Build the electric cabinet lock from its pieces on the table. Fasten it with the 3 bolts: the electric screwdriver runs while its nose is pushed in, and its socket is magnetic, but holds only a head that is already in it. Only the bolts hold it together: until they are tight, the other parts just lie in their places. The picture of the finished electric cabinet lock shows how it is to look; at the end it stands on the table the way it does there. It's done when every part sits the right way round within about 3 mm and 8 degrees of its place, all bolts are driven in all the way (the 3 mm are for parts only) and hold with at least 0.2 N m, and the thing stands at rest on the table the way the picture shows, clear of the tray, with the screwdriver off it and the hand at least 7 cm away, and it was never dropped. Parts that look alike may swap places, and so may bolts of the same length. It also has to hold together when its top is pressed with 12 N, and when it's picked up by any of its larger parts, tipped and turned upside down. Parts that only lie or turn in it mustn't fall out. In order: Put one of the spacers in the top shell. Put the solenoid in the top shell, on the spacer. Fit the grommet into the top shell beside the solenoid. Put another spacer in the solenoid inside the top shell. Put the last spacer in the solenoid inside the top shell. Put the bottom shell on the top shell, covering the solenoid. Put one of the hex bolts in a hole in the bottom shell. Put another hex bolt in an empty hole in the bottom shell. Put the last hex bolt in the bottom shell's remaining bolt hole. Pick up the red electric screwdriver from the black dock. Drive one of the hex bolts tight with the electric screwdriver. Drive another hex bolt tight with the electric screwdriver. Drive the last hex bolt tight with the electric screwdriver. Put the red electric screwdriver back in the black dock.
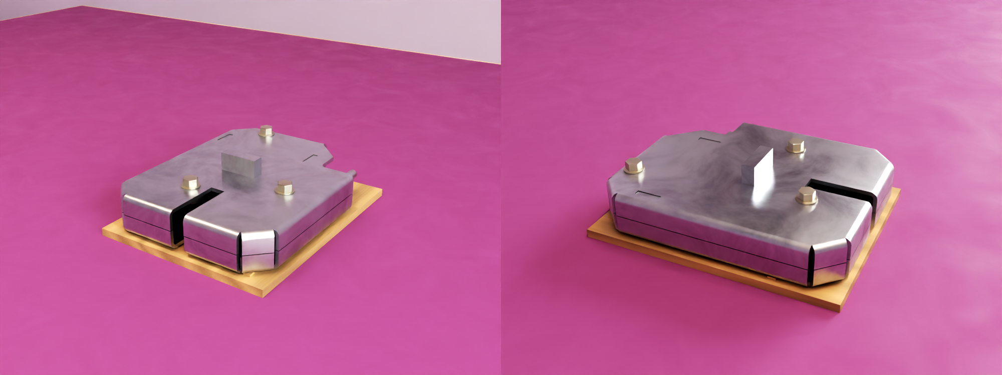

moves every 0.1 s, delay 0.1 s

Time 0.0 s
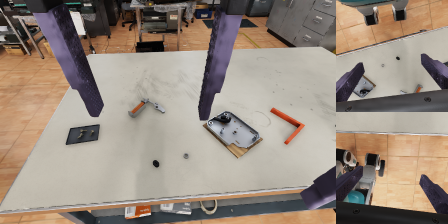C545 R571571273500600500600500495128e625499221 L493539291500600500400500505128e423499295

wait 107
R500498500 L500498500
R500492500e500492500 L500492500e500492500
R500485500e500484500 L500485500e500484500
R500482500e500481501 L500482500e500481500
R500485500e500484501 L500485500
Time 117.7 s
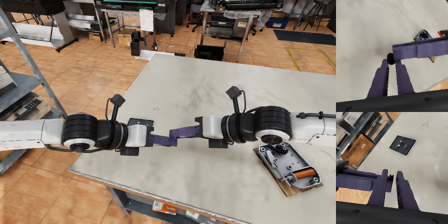C545 R503604332431561538572561532020e617546275 L503609326572562532569439462015e384552284

R497503502
hold
hold
hold
R500500500500500500480
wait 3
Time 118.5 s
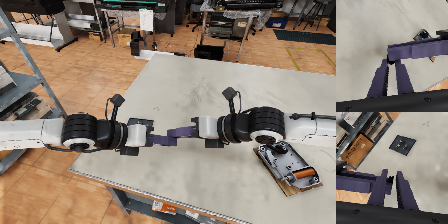C545 R502606332431561539572561532020e615548276 L503609326572562532569439462015e384552284

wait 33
L500500500500500500515
L500500500500500500512
hold
hold
L499499500
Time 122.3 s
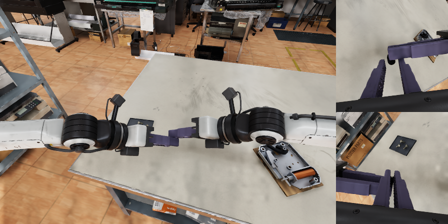C545 R502606332431561539572561532008e615548276 L503609326572562532569439462030e384552284

R501500500 L498498500
R502500499500500499500 L495496498
R504499498 L492493496
R508499497501498498500 L488490495500500500497
R514500495502496495500 L483487497501499501507
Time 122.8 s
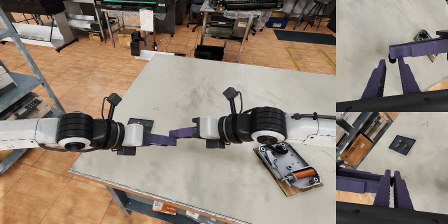C545 R503605332432562538573560533008e616546275 L500606325572561532569439462024e380549281

R520500494503494492500 L479484499501498502497
R526501492504492490500e511481489 L475481502501497503500
R531503491505491489500 L470479506501496505494e486481483
R534504491505489488500 L467478510502494507504
R536504491505488487500 L464478514503493508490
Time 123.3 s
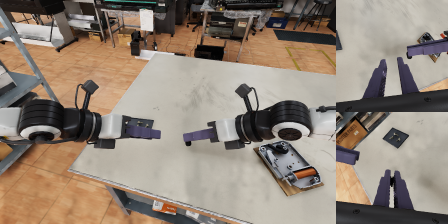C545 R517605328438570535576544548008e623537268 L486595327566565538575444465018e372540271

R536504490505488486500 L461478516503492508497
R535504490505488486500e510491483 L459478518503492509500
R536505491504487487500 L459478518503492509500
R537506491503487487500 L458479518503491509500
R536506491503487488500 L458481518503491509500
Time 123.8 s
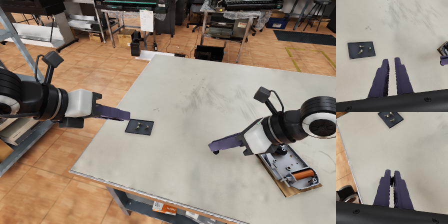C545 R537610322449582528570521568008e629536257 L463585336548572551588459474015e367536262

R536504491503486488500 L458481518503491510500
R537505491503486488500 L459482517503491509500
R537506492503486488500 L463484516503492508500
R537507491502486488500 L469487513503493507500
R537508490501485489500 L476490510502495506500
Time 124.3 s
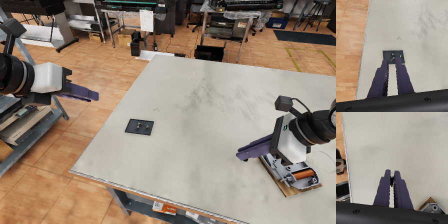C545 R558613317462590521552502586008e633536247 L442575345527575561596475487015e365534257

R537508491501485489500 L484493506501497504500
R537509491500485489500 L492496503501498502500
R536509490500485489500 L496499502
R536509490500485490500
R536509490499484490500
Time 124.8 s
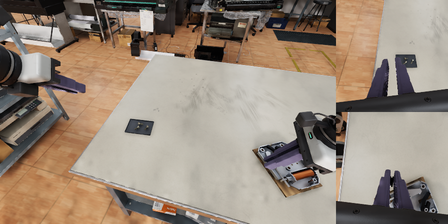C545 R576617312475596513527494596008e634537242 L435573348521574563598481491015e365534257

R536510490498484490500
R537510490498485490500
R536511490498485491500
R534512491497485491500
R531513492497487492500
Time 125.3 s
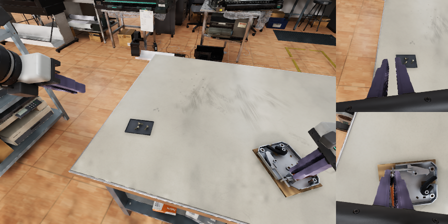C545 R597623306489599505496494600008e635538237 L435573348521574563598480491015e365534257

R525513494498489494500
R519513495499492496500
R511512497499495497500
R506511499499497498500
R502508500
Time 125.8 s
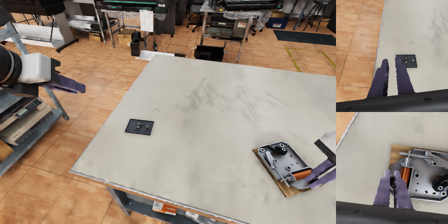C545 R609630303500600500476500597008e635540237 L435573348521574563598481491015e365534257

R500505500
hold
hold
R500500500
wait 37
R500499499
hold
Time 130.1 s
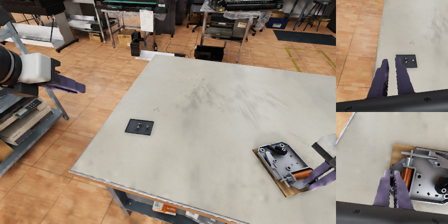C545 R610632303500600500476500597008e635540237 L435573348521574563598481491015e365534257

R500499499501501500500
hold
hold
hold
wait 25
R501501500500499500500
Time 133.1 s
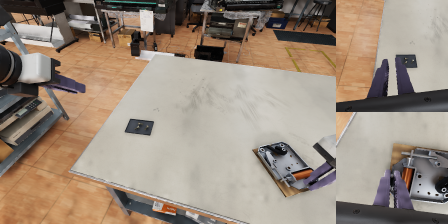C545 R610632302500600500477500597008e635540236 L435573348521574563598481491015e365534257

R501501499500498500500
R500502499499497500500
R500504500
R500505500500499500500
R500504500
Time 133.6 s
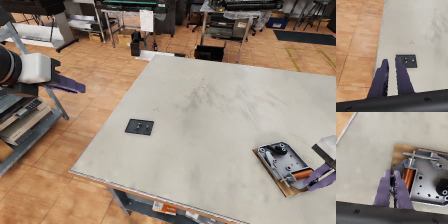C545 R610634302500600500473500596008e635540237 L435573348521574563598481491015e365534257

R500504500
R500505500
R500505500
R500505500
R500505500
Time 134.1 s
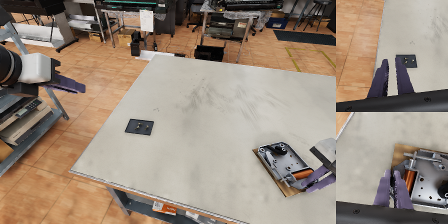C545 R610636302500600500473500596008e635540237 L435573348521574563598481491015e365534257

R500505500
R500507500 L501500500
R500500500 L501500501
hold
hold
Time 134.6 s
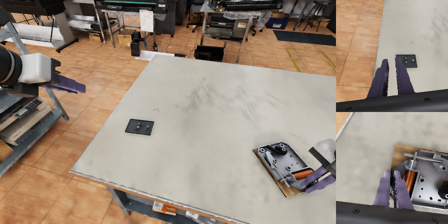C545 R610636302500600500473500596008e635540237 L435573348521575563598481491015e365534257

hold
L500500500
hold
hold
R500501500
R500501501
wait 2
R499501502
hold
R500501502
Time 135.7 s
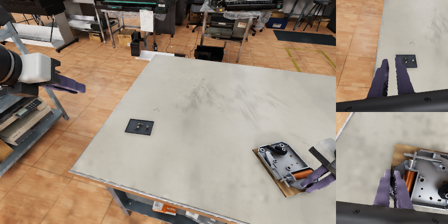C545 R610636302500600500473500596008e635541238 L435573348521574563598480491015e365534257

hold
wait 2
R500502501
R501502500
R501503499
R501504499
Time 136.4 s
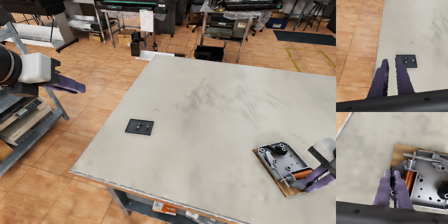C545 R610636303500600500473500596008e635541238 L435573348521574563598480491015e365534257

R501505499
R501506499
R501507499
hold
R501508498
R501501499
hold
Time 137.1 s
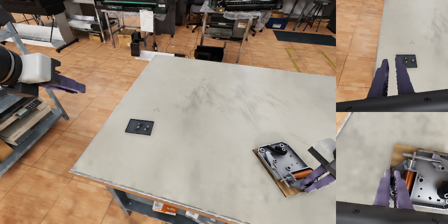C545 R610636303500600500473500596008e635541238 L435573348521574563598480491015e365534257

hold
hold
hold
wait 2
R501502498500499500500
hold
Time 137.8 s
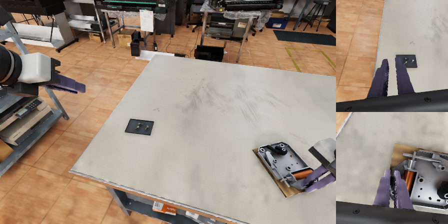C545 R610636303500600500473500596008e635541238 L435573348521574563598480491015e365534257

R501502497
hold
R501502497
R502502497
hold
R502502496
hold
R502503497498500499500
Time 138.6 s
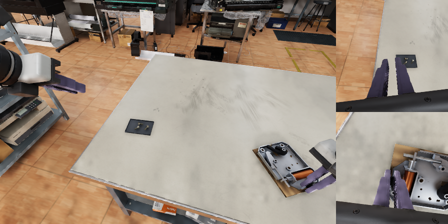C545 R610636302499600501472499596008e635541236 L435573348521574563598480491015e365534257

hold
R501504498
R501504499
R501505499
R501506499
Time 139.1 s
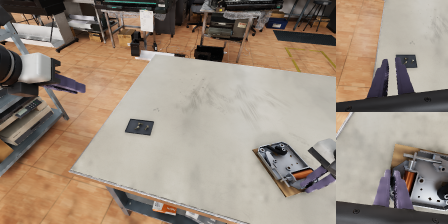C545 R610637302500600500472500596008e635541238 L435573348521574563598480491015e365534257

R501507499
R501508499
hold
hold
hold
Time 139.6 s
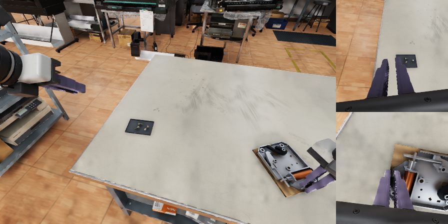C545 R610637303501600500472500596008e635541239 L435573348521574564598480491015e366534257

hold
hold
R502506499
R502503499500502501500
R503501499
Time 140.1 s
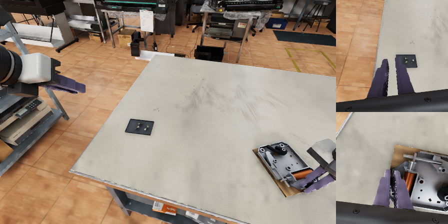C545 R609637302500600500473500596008e635541238 L435573348521574563598480491015e365534257

R503501498500502500500
hold
hold
R503501497
R502501497499500499500
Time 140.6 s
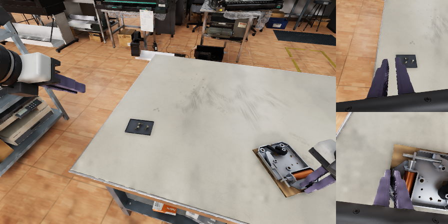C545 R609637302499600501474499597008e635541237 L435573348521574563598480491015e365534257

R502501496
hold
R502502496
R502502497
R502502498
R501503499
R501504499
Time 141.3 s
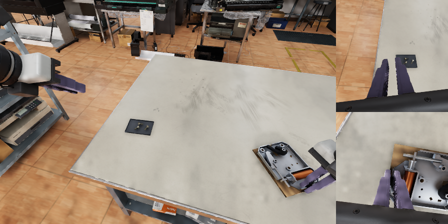C545 R610637302500600500474499597008e635541238 L435573348521574563598480491015e365534257

R501504499
R501504499
R501505499
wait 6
R501504499
R501502499499500500515
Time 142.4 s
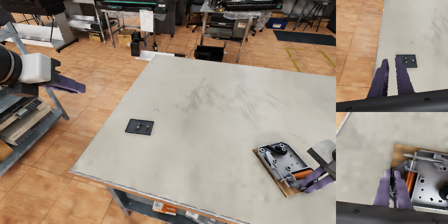C545 R610638303500600500474500597008e635541238 L435573348521574563598480491015e365534257

R501502499499500500508
hold
hold
hold
hold
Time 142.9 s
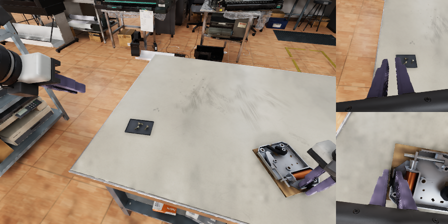C545 R610638302500600499474501597016e635541238 L435573348521574563598481491015e365534257

hold
R500498501
R500496501
R499491500
R499486499
R500482500
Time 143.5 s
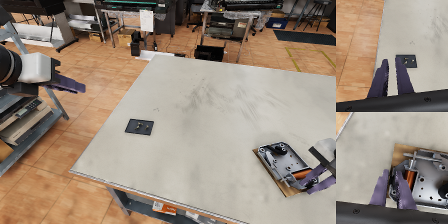C545 R610634302500600500474501597016e635540237 L435573348521574563598481491015e365534257

R500481500
R500485500
R500489500
R500494500
hold
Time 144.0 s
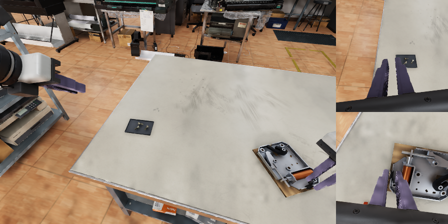C545 R610627302500600500474501597016e635540235 L435573348521574563598480491015e365534257

hold
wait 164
R501500499 L501500500 B500500497
R502500497500501500500 L504500502500501500500 B500500491
R505500493500502500500 L508500504500502500500 B500500485
R507500491500502500500 L511500505500502500500 B500500479
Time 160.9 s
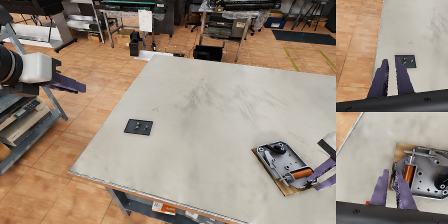C545 R610627301500600499475501597016e635540234 L436573348521574563598480490015e366534257

R508500490501502500500 L512500505500502500500 B500500474
R508500490501503500500 L512500505500503500500 B500500468
R507500490500503500500 L511500505 B500500462
R507500490499502501500 L512500504500502500500 B500500457
R507500490500502501500 L512500504500503500500 B500500452
